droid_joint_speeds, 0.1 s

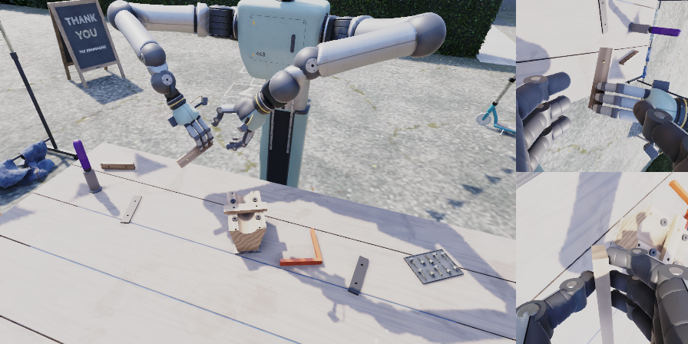R joints 101 63 -112 124 -50 13 93, 438 -158 240, 0 52 -85, 52 73 45, 5, tips 0 -12 144, 23 11 146, 0 11 146, -23 11 146. L joints 109 37 -111 108 -31 23 -97, 522 -34 355, -1 -71 -71, 0 -71 71, 57, tips 0 38 145, 23 -36 147, 0 -36 147, -23 -36 147. Torso joints 793. Base. Camera 1225 291 807, -75 -24 -61, -32 95 3

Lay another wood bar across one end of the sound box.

[0.03, 0.00, 0.20, 0.08, 0.27, 0.19, -0.70, 1.00, 0.000, 0.000, 0.000, 0.000, 0.000, 0.000, 0.000, 0.000, 0.000, 0.000, 0.000, 0.000, 0.00, 0.00, 0.00, 0.00, 0.00, 0.00, 0.00, 0.54, 0.000, 0.000, 0.000, 0.000, 0.000, 0.000, 0.000, 0.000, 0.000, 0.000, 0.000, 0.000, -0.002, 0.000, 0.000, 0.00]
